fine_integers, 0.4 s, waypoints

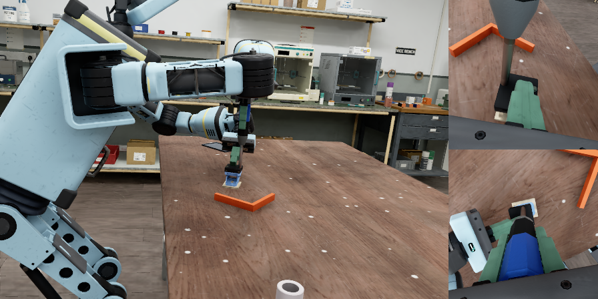R 504 -40 206, 0 0 -100, -51 -86 0, 33. L 493 -13 77, -45 -75 -48, -85 52 -1, 0. Base. Camera 5 -1199 422, 35 91 -23, 94 -34 7
50441,-4046,20613,-30290,8292,-19,3252,49255,-1320,7662,10439,-18683,6290,0,0,0,0

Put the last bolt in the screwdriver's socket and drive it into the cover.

50539,-4035,19925,-30297,8364,-6,96,49275,-1246,6791,10568,-18774,6132,0,0,-1,0
